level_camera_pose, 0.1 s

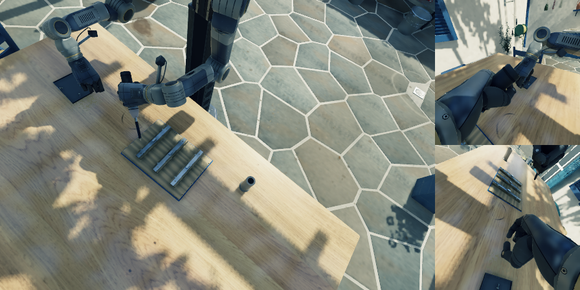R -368 814 608, 0 100 0, 67 0 -74, 1, tips 17 35 107, 18 60 108, 6 43 74, -10 40 66, -21 39 60. L -217 703 530, -34 77 54, 93 22 28, 0, tips 36 -65 102, 20 -35 71, 5 -34 71, -9 -30 67, -21 -29 66. Base. Camera 907, 15 89 42, 99 -17 0
R408704402500600500567500426001t500500500i500500500m500500500r500500500l500500500 L446676383466577554593522528000t500500500i500500500m500500500r500500500l500500500 B500500500

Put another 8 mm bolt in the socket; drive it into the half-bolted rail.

R408703402500600500567500426001r500500499 L446670373451556567587525542000t498491494i502492485m500491485r499489484l498488479
